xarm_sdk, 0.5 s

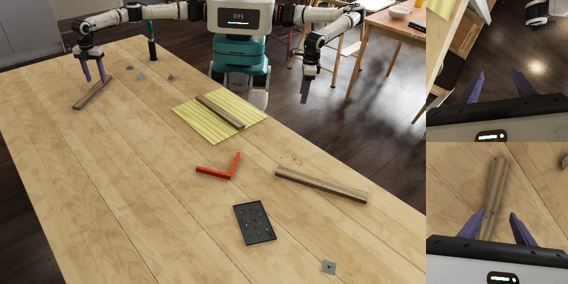R 447 -653 65, -1 1 -100, 1 100 1, 66. L 422 339 61, 0 0 -100, -100 0 0, 70. Base. Camera 1696 155 839, -75 -14 -65, -18 98 -1
right.set_servo_cartesian([447.4, -652.7, 65.3, 179.4, -0.5, 179.5])
right.set_gripper_position(441)
left.set_servo_cartesian([421.7, 338.5, 60.6, -179.9, 0.0, -90.0])
left.set_gripper_position(462)
base.move(0.0, 0.0, 0.0)

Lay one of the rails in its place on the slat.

right.set_servo_cartesian([451.3, -661.1, 54.7, 180.0, -0.1, 176.9])
left.set_servo_cartesian([421.7, 338.4, 60.5, -179.9, 0.0, -89.9])
